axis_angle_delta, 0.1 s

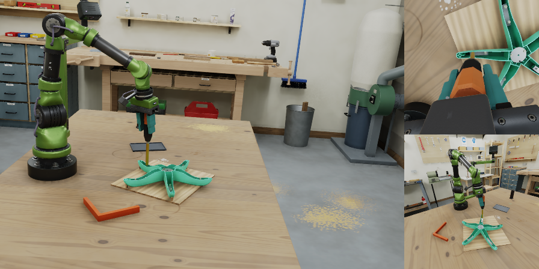R 333 48 177, 10 14 -99, 83 -55 0, 36. Camera 527 -1404 626, 1 95 -30, 100 2 7

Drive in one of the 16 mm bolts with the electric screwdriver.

position: -0.2 -0.1 -0.6; rotation: -0.73 0.68 0.01 0.8; gripper: 2.6
